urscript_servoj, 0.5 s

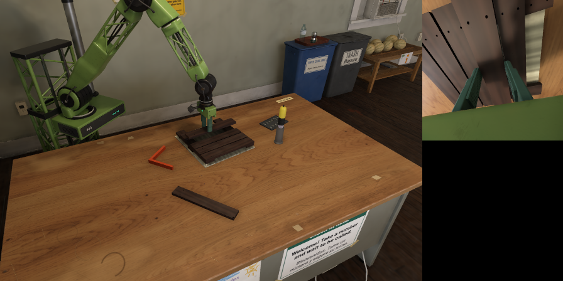R joints -14 39 111 0 29 -46, 777 174 79, 1 0 -100, -86 50 0, 47. Torso joints 569. Base. Camera 1403 -956 876, -39 73 -56, 88 47 -1
servoj([-0.2375, 0.6782, 1.9459, 0.0035, 0.5123, -0.8065])
rq_move(141)
set_torso([0.569])
set_base([0.000, 0.000, 0.0000])

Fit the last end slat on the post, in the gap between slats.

servoj([-0.2379, 0.6918, 1.9502, 0.0030, 0.4947, -0.8071])
rq_move(164)
set_base([0.000, 0.000, -0.0003])
